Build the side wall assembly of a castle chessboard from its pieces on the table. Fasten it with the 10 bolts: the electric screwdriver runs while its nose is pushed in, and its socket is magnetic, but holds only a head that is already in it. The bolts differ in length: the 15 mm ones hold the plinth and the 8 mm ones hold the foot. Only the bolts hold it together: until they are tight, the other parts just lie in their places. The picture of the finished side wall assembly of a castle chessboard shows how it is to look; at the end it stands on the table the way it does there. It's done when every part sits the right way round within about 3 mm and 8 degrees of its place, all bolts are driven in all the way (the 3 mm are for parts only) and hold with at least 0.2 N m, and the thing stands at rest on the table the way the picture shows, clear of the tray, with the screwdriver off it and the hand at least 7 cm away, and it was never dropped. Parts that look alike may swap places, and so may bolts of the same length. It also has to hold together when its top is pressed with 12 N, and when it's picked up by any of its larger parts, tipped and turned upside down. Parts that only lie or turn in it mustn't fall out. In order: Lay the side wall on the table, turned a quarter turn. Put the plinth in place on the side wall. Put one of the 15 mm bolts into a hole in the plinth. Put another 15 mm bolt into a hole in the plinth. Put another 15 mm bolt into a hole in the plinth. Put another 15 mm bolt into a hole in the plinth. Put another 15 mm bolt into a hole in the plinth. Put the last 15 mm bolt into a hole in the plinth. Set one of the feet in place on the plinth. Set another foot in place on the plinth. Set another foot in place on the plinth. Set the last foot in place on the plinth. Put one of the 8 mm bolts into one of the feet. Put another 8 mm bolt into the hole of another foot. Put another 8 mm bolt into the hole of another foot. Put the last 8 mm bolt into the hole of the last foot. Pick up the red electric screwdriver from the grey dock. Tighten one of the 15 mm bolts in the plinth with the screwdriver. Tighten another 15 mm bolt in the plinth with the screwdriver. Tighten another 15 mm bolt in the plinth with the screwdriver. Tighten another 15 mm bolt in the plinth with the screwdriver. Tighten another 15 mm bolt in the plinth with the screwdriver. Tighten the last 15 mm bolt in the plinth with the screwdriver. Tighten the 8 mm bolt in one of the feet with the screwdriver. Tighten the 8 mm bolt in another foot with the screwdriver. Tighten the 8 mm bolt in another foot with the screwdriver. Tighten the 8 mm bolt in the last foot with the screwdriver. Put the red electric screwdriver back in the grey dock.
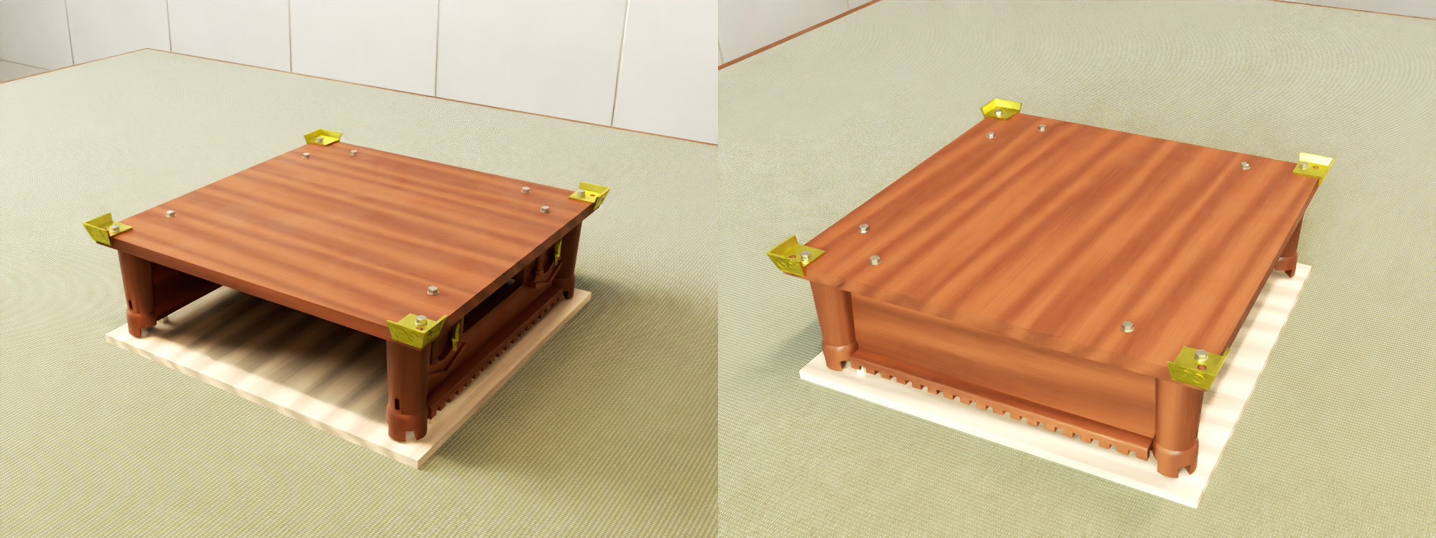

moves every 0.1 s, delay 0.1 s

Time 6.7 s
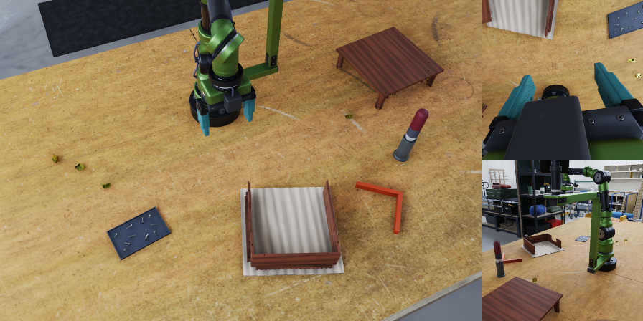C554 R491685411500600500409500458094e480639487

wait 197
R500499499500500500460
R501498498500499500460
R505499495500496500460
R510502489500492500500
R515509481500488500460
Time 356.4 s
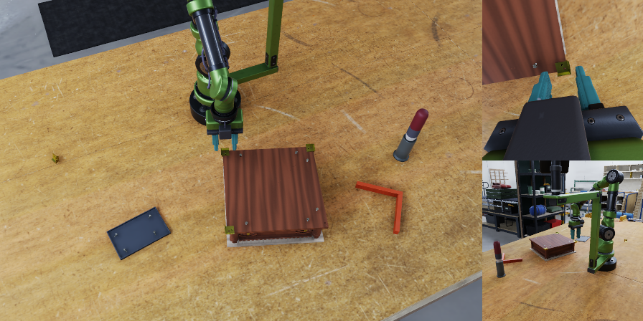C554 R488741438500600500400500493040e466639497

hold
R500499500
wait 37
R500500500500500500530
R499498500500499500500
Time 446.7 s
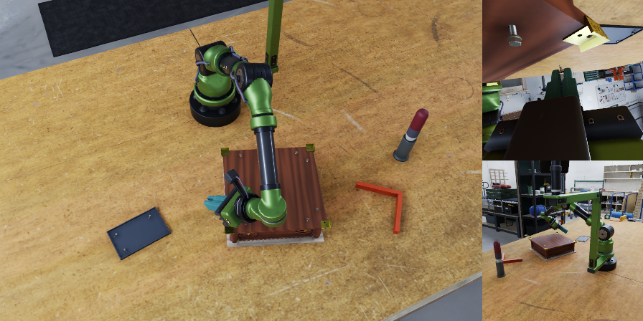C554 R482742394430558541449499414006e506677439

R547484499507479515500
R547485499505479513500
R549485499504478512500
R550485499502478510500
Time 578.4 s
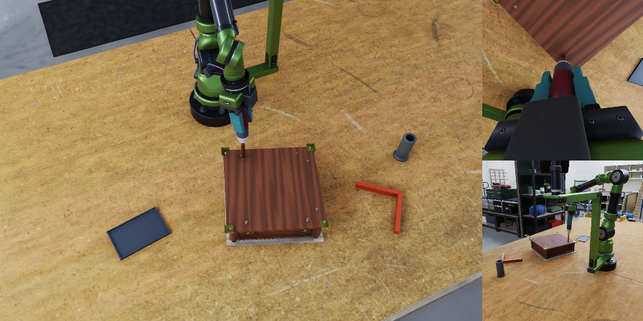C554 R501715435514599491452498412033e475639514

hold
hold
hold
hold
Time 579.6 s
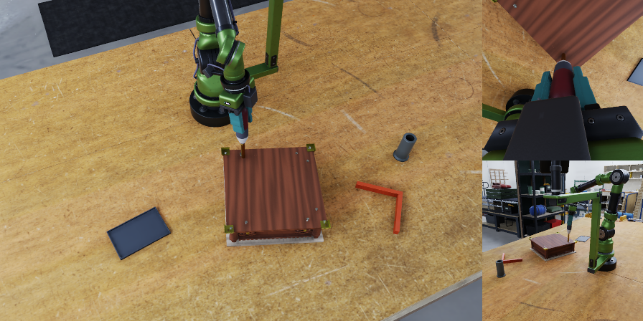C554 R501715435513599491452498412033e475639514

hold
hold
hold
hold
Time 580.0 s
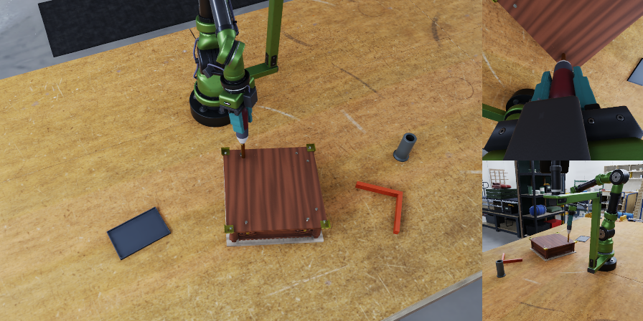C554 R501715435513599491452498412033e475639514

hold
hold
hold
hold
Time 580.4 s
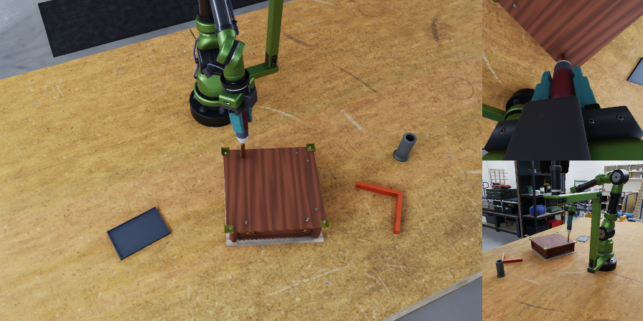C554 R501715435513599491452498412033e475639514

R500505502
hold
hold
hold
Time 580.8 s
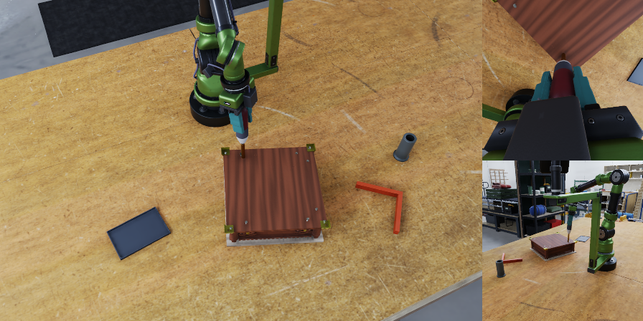C554 R501715435513599491452498412033e475639514

hold
hold
Re487500493
hold
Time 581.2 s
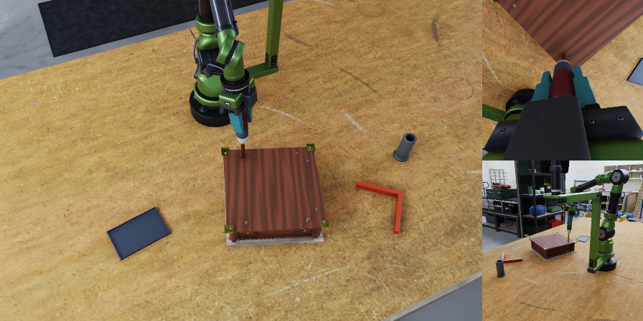C554 R501715435513599491452498412033e475639514

hold
hold
hold
hold
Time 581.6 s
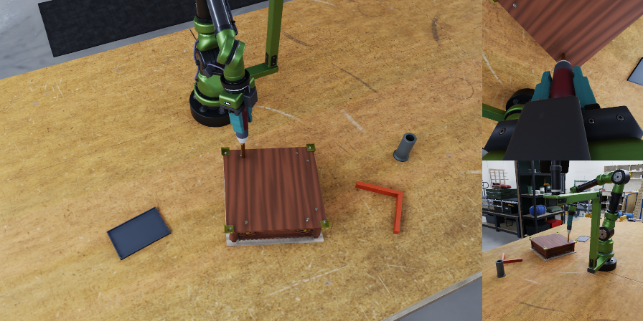C554 R501715435513599491452498412033e472639513

hold
hold
hold
hold
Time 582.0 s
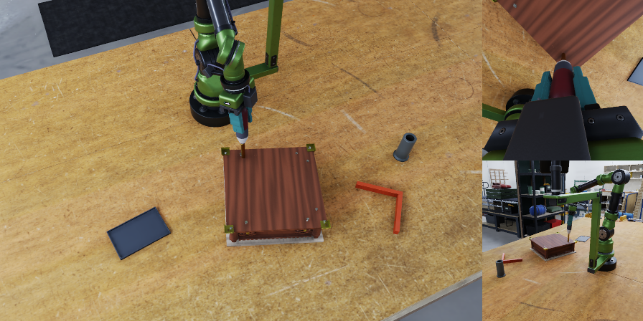C554 R501715435513599491452498412033e472639513

hold
hold
hold
hold
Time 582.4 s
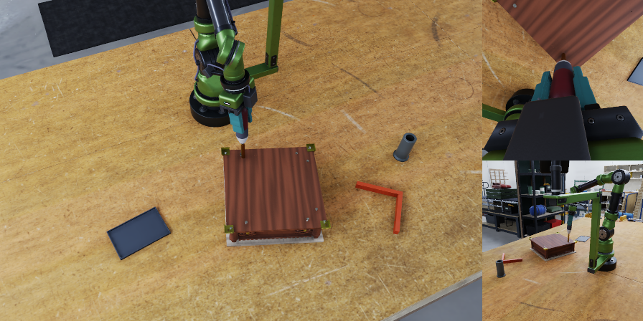C554 R501715435513599491452498412033e472639513

hold
hold
hold
hold
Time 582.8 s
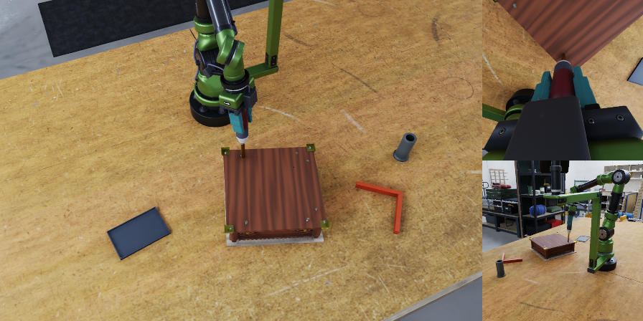C554 R501715435513599491452498412033e472639513

R500505501
hold
hold
R501505502
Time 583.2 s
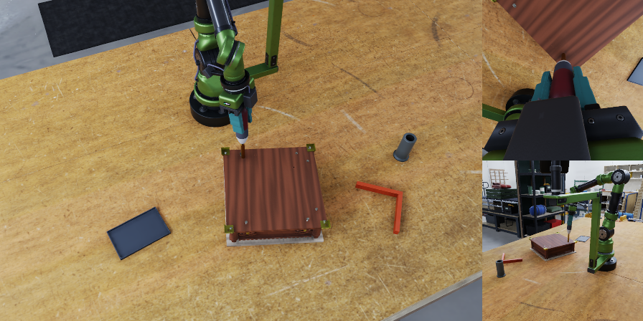C554 R501715435513599491452498412033e472639513

hold
hold
R500504502
R500503502
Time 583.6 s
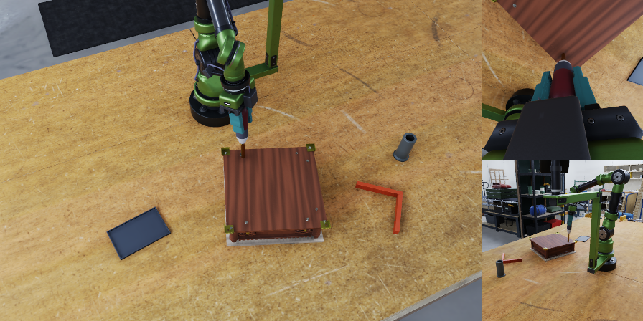C554 R501715435513599491452498412033e472639513

R500500501
R501498501
R501496501
R500494500
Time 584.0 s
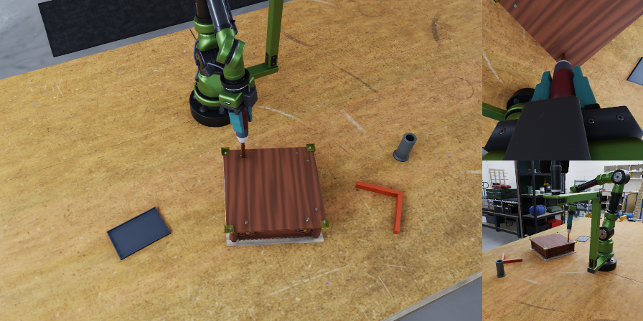C554 R501714435513599491452499412033e472639513

R500491498
R500491499
R501491499
R502491499
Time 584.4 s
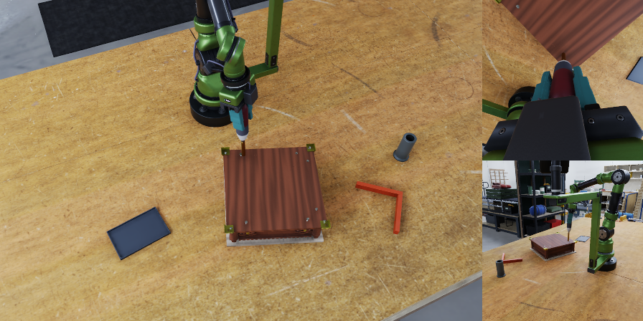C554 R501711435513599492452499412033e472639513

R502492499
R503493498
R504495497
R504497497
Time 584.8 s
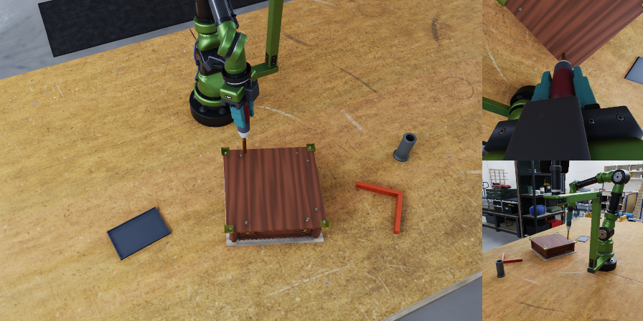C554 R502708435513599492452499412033e472639512

hold
hold
hold
hold
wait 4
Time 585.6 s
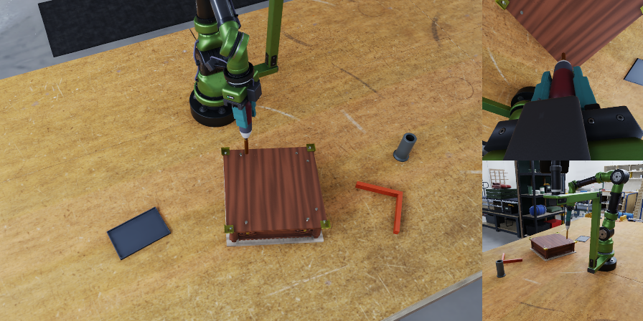C554 R503708434513599492452499412033e472639512

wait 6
R499501501500500501500
R497502502501500502500
R495503502502500502500
R495504503502500502500
R496505503501500502500
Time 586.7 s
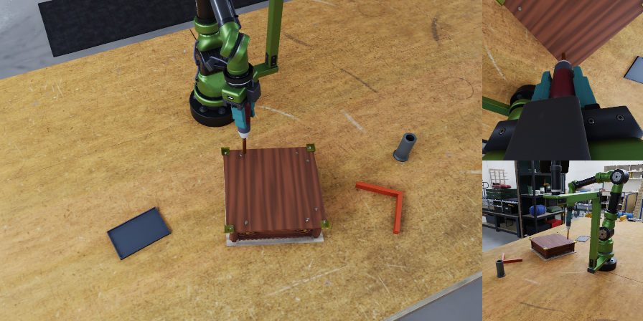C554 R502709434511599493452500412033e472639511

R498504502501500502500
R499503501
R500503500
R500503500
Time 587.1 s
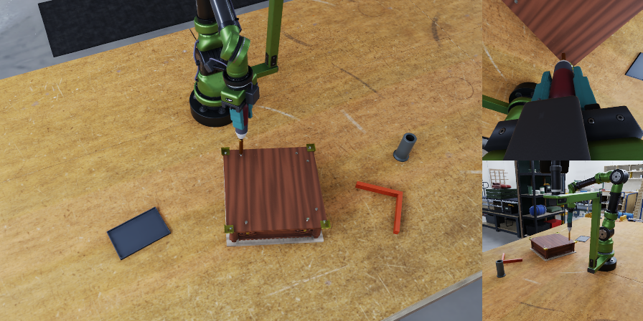C554 R501711435508600495452500412033e473639511

hold
R500501501
hold
R500501501
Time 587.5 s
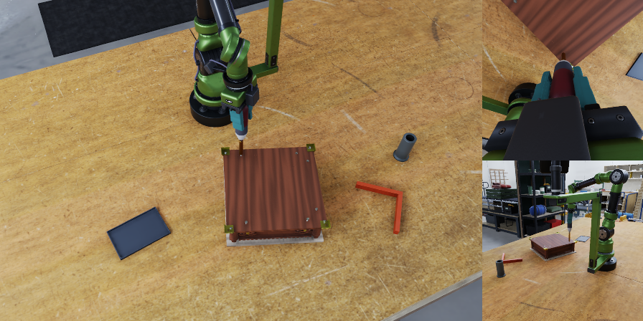C554 R501712435508600495452500412033e473639511

R499501501
hold
R500500501
hold
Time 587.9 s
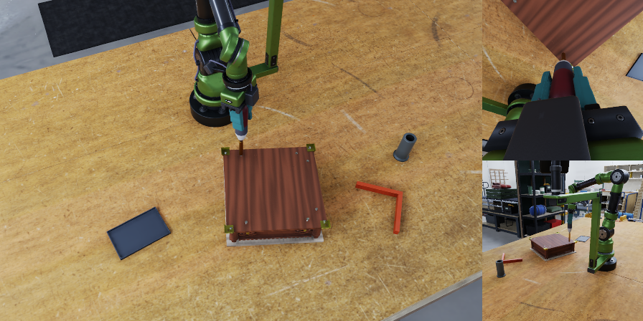C554 R500712436509599494452499412033e472639511

hold
hold
hold
hold
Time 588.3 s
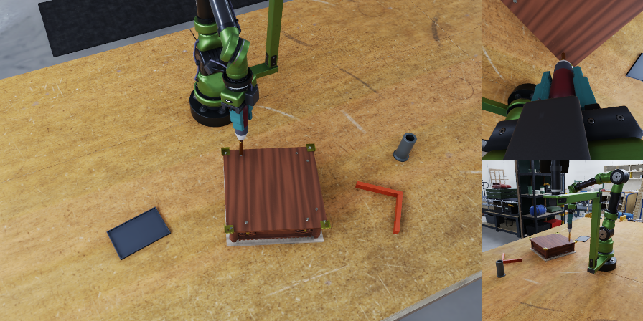C554 R501712436509599494452499412033e472639511

R499501501
R499503501
hold
R499503501
hold
R499503501
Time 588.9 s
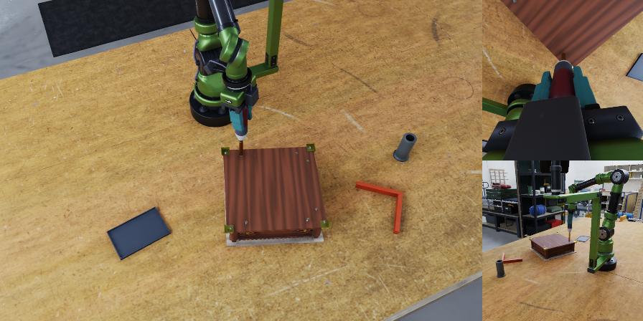C554 R500713436509599494452499412033e472639512

R500504501
hold
hold
hold
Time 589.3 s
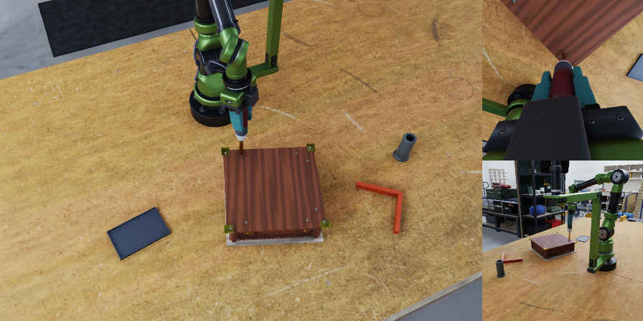C554 R500713436509599494452499412033e472639512

hold
hold
hold
hold
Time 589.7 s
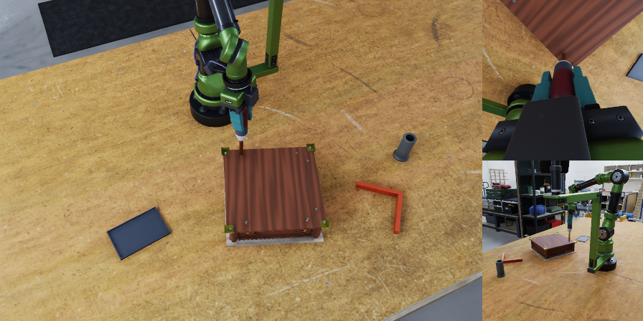C554 R500713436509599494452499412033e472639512

hold
hold
R499504501
hold
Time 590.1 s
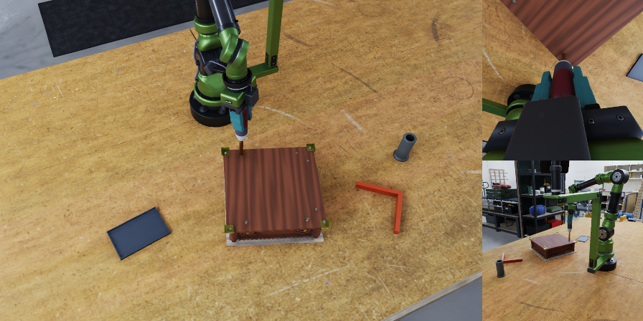C554 R500713436509599494452499412033e472639512

R499504501
hold
hold
R499504501
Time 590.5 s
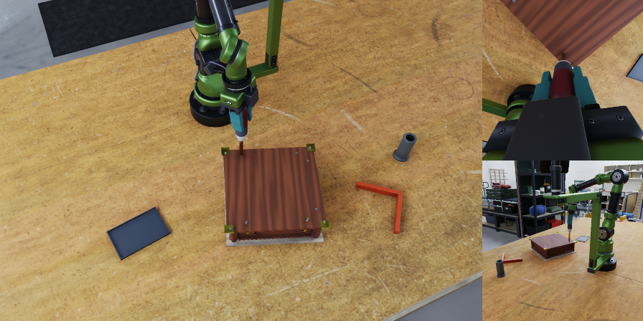C554 R500713436509599494452499412033e472639511

hold
hold
hold
hold
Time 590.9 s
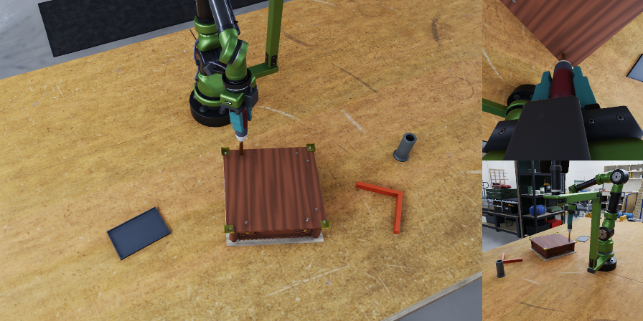C554 R500714436510599494452499412033e472639511

R500504502
hold
R499504501
R499504501
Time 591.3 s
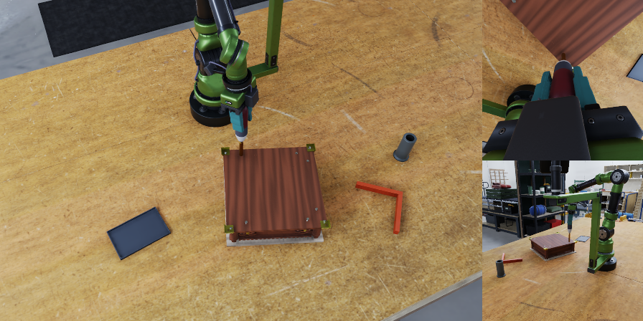C554 R500714436509599494452499412033e472639511

hold
hold
hold
hold
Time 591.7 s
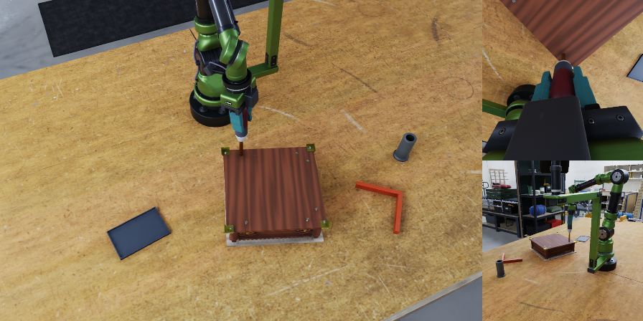C554 R500714436509599494452499412033e472639511

hold
hold
hold
R499504501
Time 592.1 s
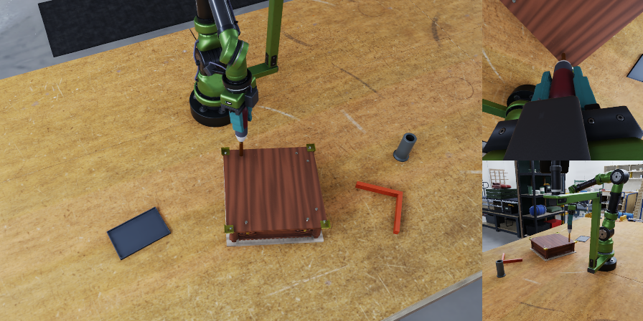C554 R500714436509599494452499412033e472639511

hold
hold
hold
hold
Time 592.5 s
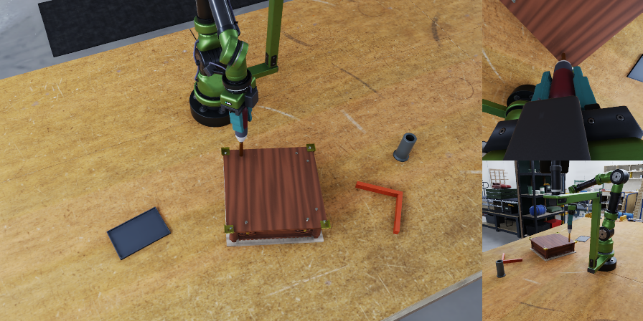C554 R500714436509599494452499412033e472639511

hold
hold
hold
R500504501
